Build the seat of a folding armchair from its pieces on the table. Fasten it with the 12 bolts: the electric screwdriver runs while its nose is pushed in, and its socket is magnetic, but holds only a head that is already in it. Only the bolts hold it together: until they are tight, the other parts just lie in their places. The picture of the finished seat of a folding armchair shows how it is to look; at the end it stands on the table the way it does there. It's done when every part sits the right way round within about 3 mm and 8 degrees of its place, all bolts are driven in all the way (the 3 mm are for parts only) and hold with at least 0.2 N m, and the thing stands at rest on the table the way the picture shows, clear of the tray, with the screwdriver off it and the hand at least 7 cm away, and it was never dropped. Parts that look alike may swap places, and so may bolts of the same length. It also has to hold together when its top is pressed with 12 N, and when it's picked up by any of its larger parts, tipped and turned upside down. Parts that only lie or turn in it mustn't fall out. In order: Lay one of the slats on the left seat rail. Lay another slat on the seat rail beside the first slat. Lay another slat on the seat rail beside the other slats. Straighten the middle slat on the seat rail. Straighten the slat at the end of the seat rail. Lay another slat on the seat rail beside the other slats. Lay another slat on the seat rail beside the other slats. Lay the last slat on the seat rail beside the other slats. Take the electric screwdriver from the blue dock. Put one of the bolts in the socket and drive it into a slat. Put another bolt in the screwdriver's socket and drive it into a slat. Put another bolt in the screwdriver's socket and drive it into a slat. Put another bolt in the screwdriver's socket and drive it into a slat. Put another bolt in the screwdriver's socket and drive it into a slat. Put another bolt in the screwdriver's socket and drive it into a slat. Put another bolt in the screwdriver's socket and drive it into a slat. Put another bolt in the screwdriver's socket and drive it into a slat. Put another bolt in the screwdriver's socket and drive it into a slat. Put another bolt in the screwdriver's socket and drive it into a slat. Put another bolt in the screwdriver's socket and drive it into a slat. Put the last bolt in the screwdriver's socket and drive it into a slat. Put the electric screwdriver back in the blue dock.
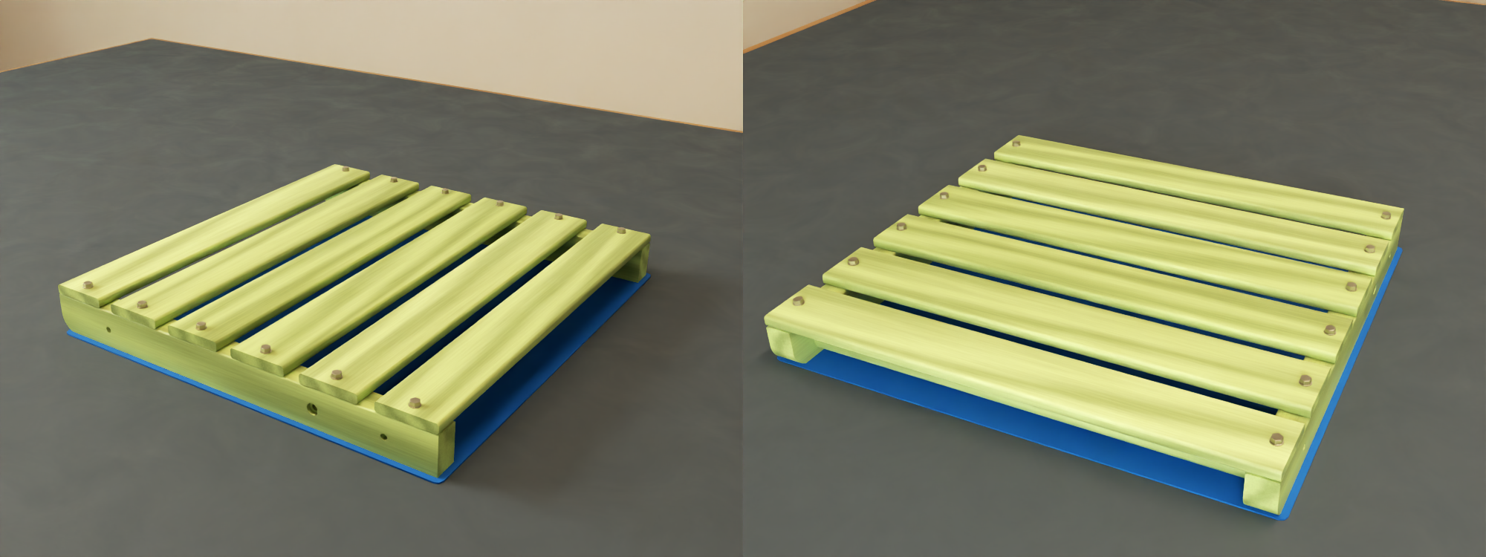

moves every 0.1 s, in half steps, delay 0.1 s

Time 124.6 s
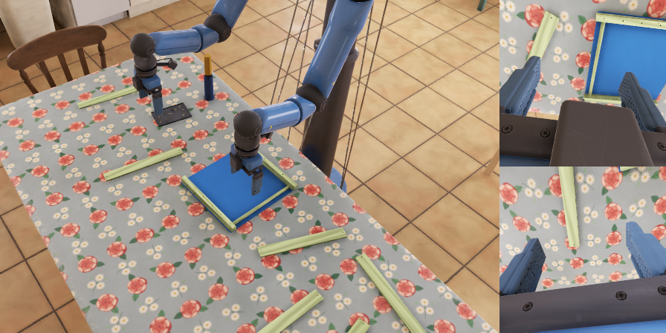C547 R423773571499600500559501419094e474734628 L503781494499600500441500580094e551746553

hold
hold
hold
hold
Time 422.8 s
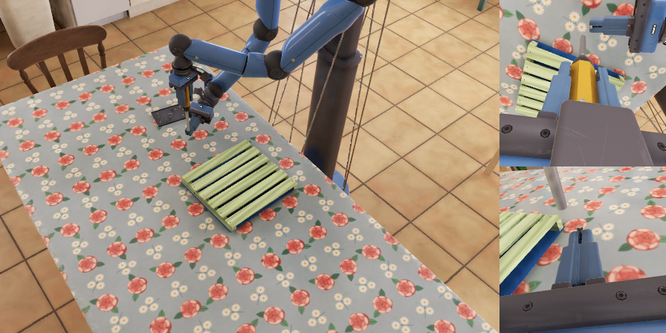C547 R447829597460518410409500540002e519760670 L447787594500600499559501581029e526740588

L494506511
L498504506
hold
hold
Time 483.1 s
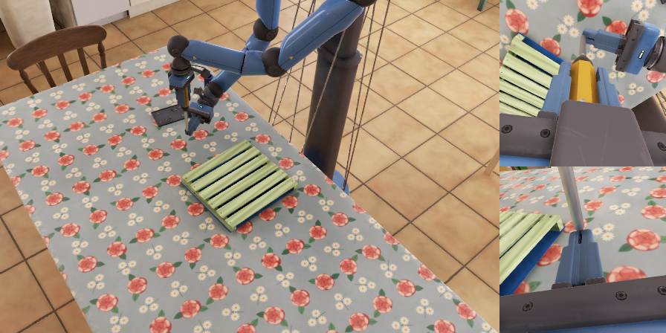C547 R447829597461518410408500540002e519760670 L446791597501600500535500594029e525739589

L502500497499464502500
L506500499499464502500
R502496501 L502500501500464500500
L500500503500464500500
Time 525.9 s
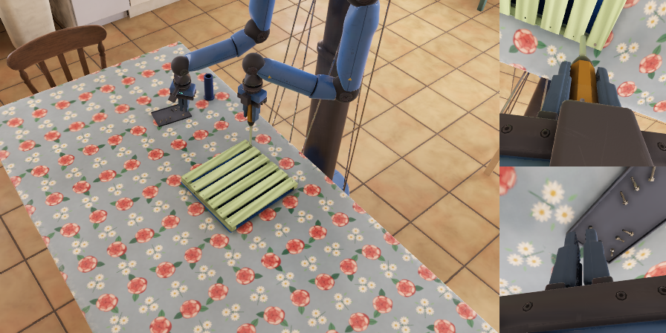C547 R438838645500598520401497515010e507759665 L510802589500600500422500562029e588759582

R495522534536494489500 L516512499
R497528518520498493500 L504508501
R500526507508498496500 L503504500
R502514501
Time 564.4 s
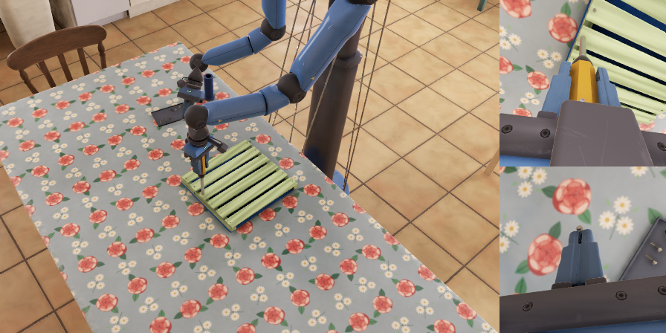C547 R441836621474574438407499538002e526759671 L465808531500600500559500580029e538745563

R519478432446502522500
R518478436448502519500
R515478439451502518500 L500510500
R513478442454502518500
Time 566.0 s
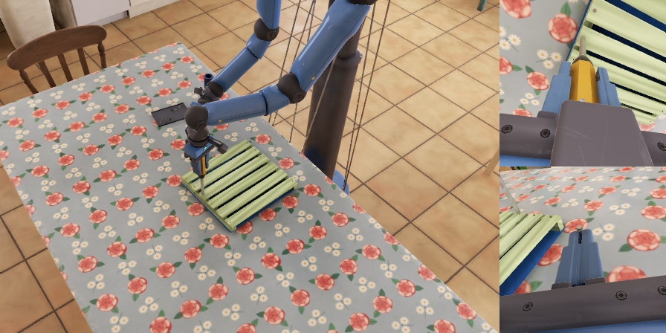C547 R447829597460518410408500540002e520760670 L465809531500600500559500580029e538746563

hold
hold
hold
hold
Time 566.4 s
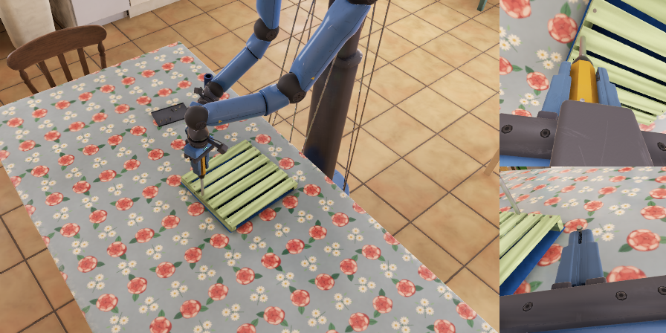C547 R447829597460518410408500540002e520760670 L465809531500600500559500580029e538745563

hold
L502508501
hold
hold
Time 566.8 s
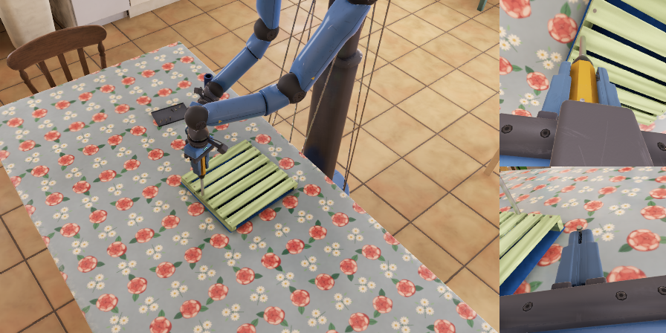C547 R447829597460518410408500540002e520760670 L465809531500600500559500580029e538746563

hold
hold
L501510498
hold
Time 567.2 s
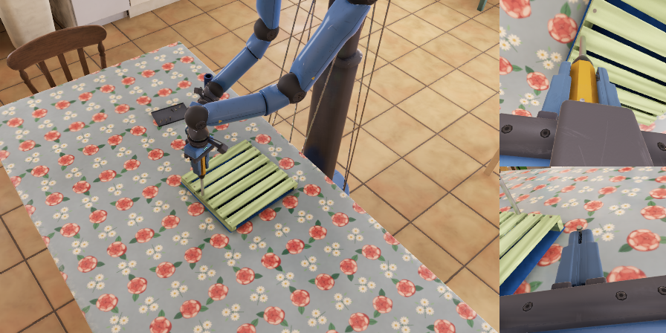C547 R447829597460518410408500540002e520760670 L465809531500600500559500580029e538745563

hold
hold
hold
hold
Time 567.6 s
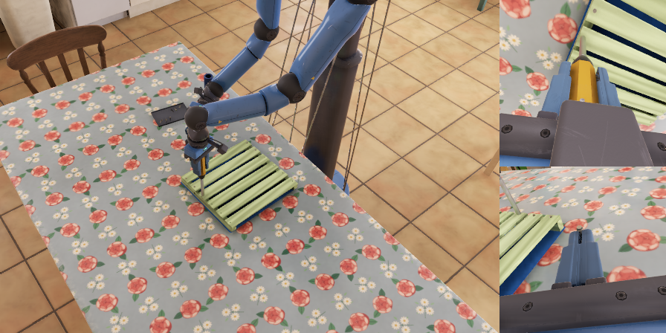C547 R447829597460518410408500540002e520760670 L465809531500600500559500580029e537745563

hold
hold
hold
hold
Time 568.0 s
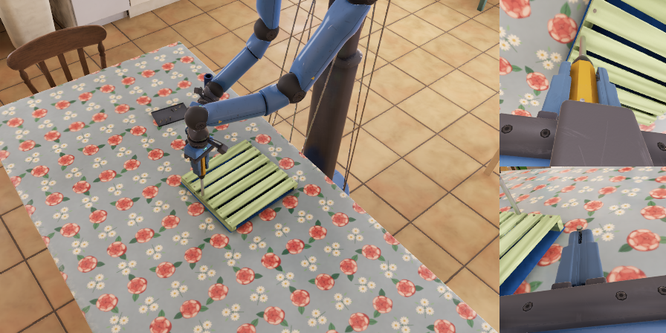C547 R447829597460518410408500540002e520760670 L465809531500600500559500580029e538745563

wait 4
L501496498
L500478500
L496468512
L490458533
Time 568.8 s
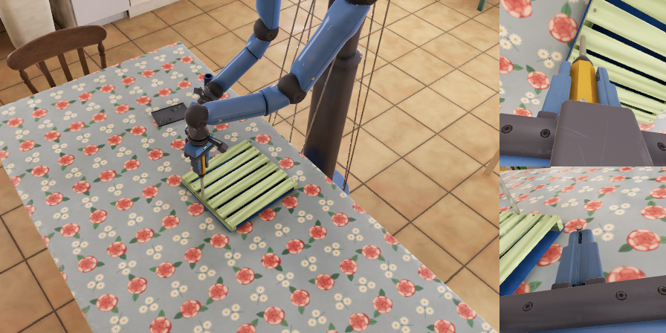C547 R447829596460518410408500540002e520760670 L465807531500600500559500580029e538746563

L489464559
L483472580
L477476590
R500500500 L473474592
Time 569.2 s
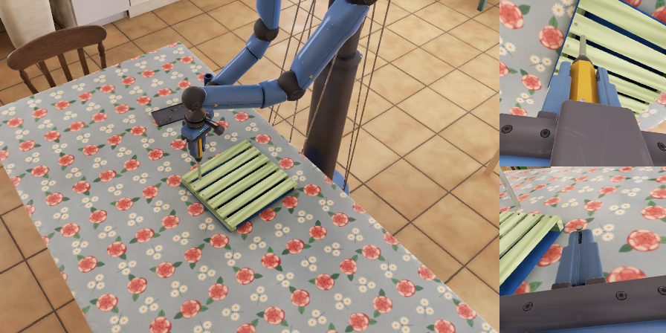C547 R447829597460518410408500540002e520760670 L461799548500600499559501580029e537747570

L473474590
L474478585
L474478585
L474474585
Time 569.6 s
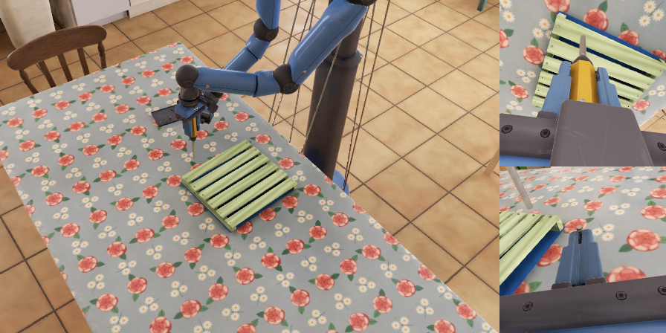C547 R447829596460518410408500540002e520760670 L455794567500600500559500580029e533745577

L475472586
L476472589500498500500
L475476586
L477480580
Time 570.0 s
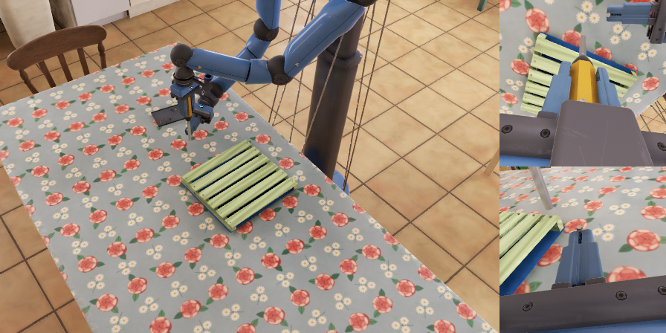C547 R447829597460518410408500540002e520760670 L449789587500600499559500581029e528741585

L485488561
L493496532
L498502513
L498502506
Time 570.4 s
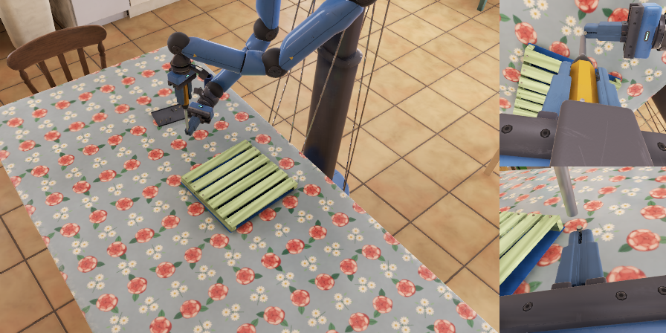C547 R447829597460518410408500540002e520760670 L447788596500600499559500581029e525739588

hold
L499498502
hold
hold
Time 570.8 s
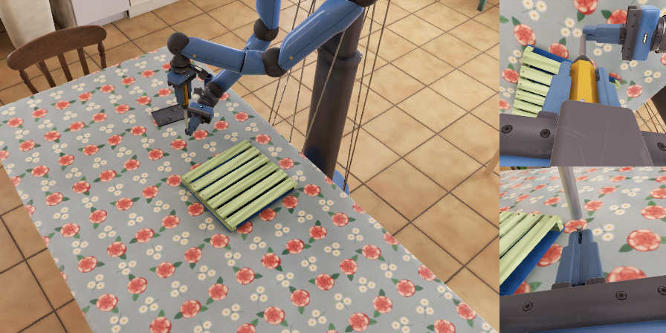C547 R447829597460518410408500540002e520760670 L446788596500600500559500581029e525739589

hold
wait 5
L502500501
L503504502
L503506502
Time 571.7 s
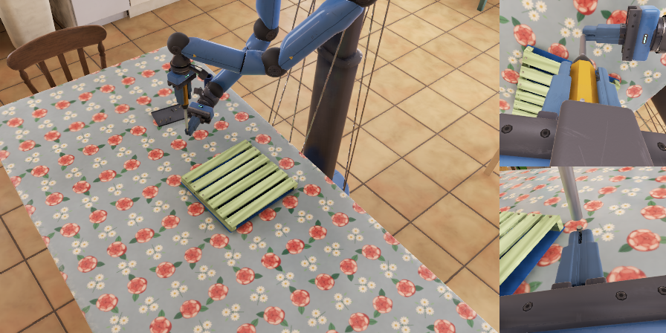C547 R447829597460518410408500540002e520760670 L447789597500600500559500581029e525739589

L502506501
L500504500
L500504500
L500502500
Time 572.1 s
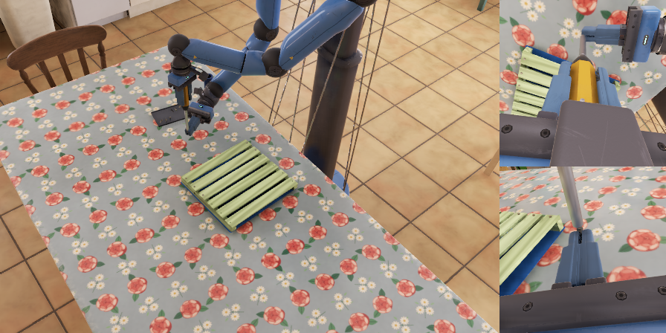C547 R447829597460518410408500540002e520760670 L447790597500600500559500581029e525739589

L501500498
L501500498500494500500
L502498501500478500500
L500498503500468500500
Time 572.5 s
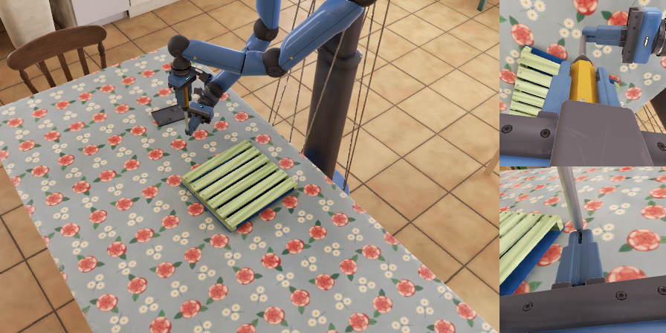C547 R447829597460518410408500540002e520760670 L447791596500600500555500583029e525739589

L499500502500464500500
L498500499500464500500
R500498500497500500500 L500500497500464500500
L502498497500464500500
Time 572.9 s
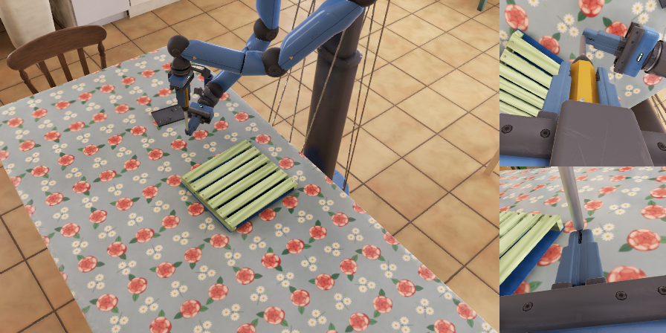C547 R447829597460518410408500540002e519760670 L446791596501600500527500596029e525739589

R500498500500500500500 L503500500499464502500
L503500502499464502500
L500500503500464500500
L499500502500464500500
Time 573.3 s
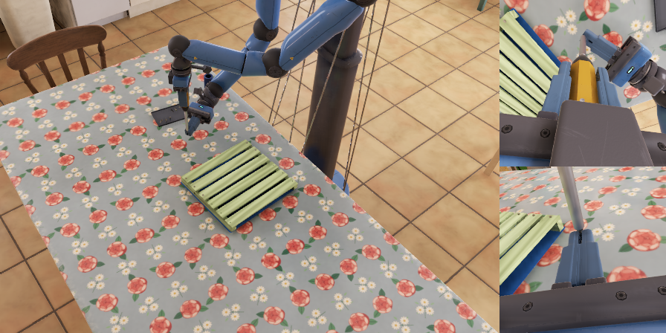C547 R447829596460518410408500540002e519760670 L447791597500600499503501600029e526740589

L499500502500464500500
L500500500500464500500
L501498498502464501500
L501498498502464501500
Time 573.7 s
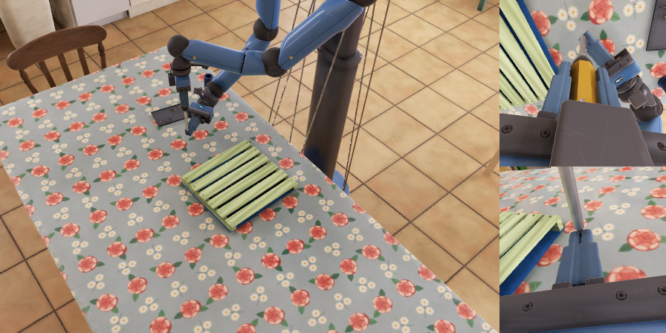C547 R447829597460518410408500540001e519760670 L446791597500600499472501596029e525739589

L500500500500464500500
L502500501500464500500
L502500501500464500500
L500500500500464500500
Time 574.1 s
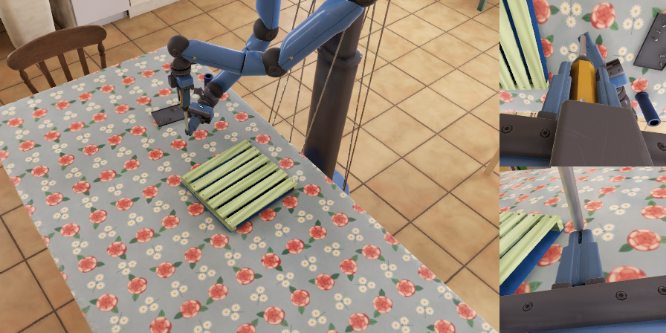C547 R447829597460518410408500540002e519760670 L446791596500600499446501584029e525739589

L500498500500464500500
L501498498502464501500
L503500500502464501500
L503500500500472500500
